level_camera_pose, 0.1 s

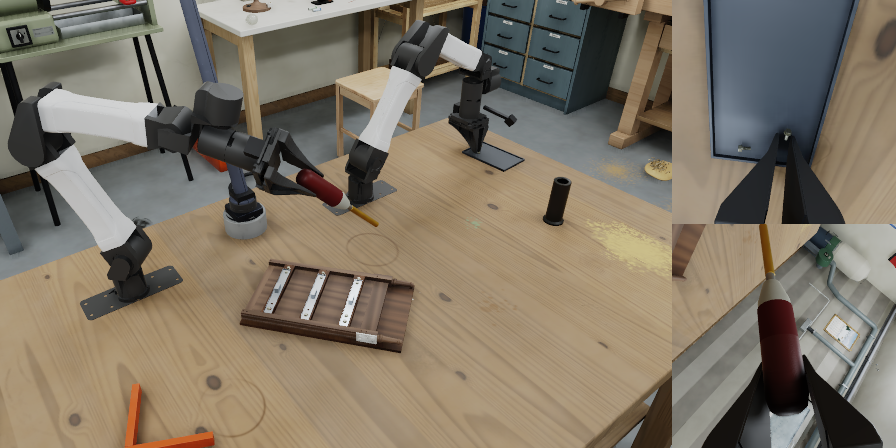R -47 504 838, 93 27 -23, 36 -63 69, 35. L 395 767 1459, 1 100 0, -80 1 -60, 11. Camera 782, -1 58 82, 100 2 0
R488626460593527477536437569035 L599692615501600500420501440011

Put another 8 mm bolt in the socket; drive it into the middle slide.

R488626460593527477536437569030
